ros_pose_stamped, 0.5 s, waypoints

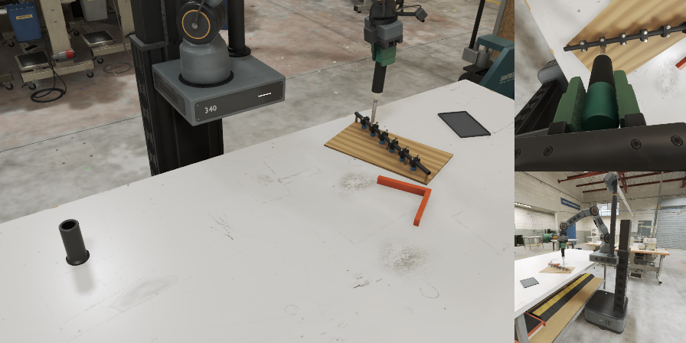R 375 371 250, 2 17 -98, 99 -16 -1, 30. Base. Camera 1267 -544 732, -71 42 -57, 51 86 -1
pose: {position: {x: 0.3754, y: 0.3713, z: 0.2499}, orientation: {x: -0.758, y: -0.646, z: -0.064, w: 0.060}}
gripper: {position: 0.0305}
base: {forward: 0.0000, left: 0.0000, turn_left: 0.000}

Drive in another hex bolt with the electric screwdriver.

pose: {position: {x: 0.3750, y: 0.3709, z: 0.2458}, orientation: {x: -0.758, y: -0.646, z: -0.064, w: 0.060}}
gripper: {position: 0.0000}
